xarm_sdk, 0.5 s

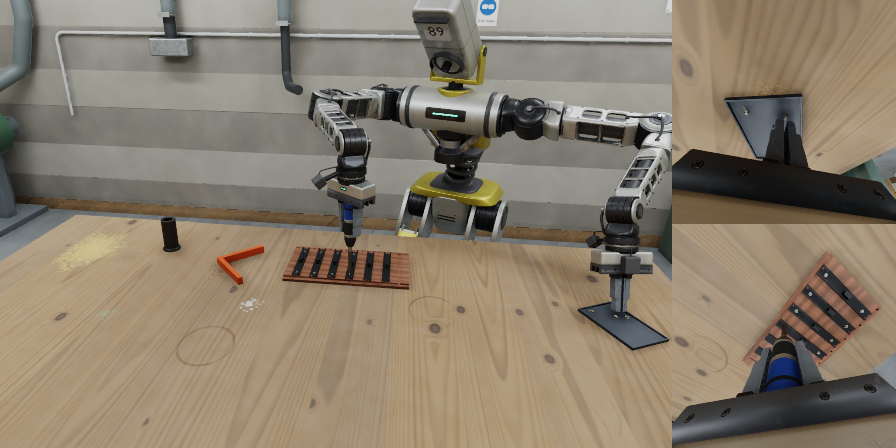R 554 -59 139, 0 0 -100, -26 -97 0, 32. L 380 521 24, 29 17 -94, -51 86 0, 3. Base. Camera 1491 454 623, -79 -46 -40, -51 86 1
right.set_servo_cartesian([553.7, -59.2, 139.3, -179.9, 0.2, -15.1])
right.set_gripper_position(245)
left.set_servo_cartesian([380.2, 521.2, 24.0, 179.7, 19.6, -149.5])
left.set_gripper_position(25)
base.move(0.0, 0.0, 0.0)

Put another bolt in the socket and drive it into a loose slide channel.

right.set_servo_cartesian([553.3, -58.1, 136.4, -179.9, 0.2, -15.1])
right.set_gripper_position(167)
left.set_servo_cartesian([376.3, 519.0, 18.0, 179.9, 10.4, -149.9])
left.set_gripper_position(51)
